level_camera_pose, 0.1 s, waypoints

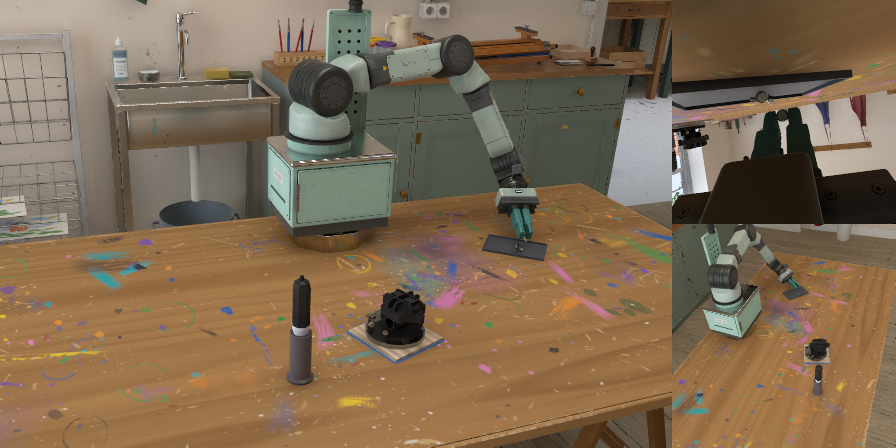R 492 733 1714, 8 51 -86, 100 0 9, 11. Camera 775, 1 39 92, 100 -4 0
R623683679508551414600500509011

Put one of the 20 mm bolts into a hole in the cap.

R615670651518573434597500526000
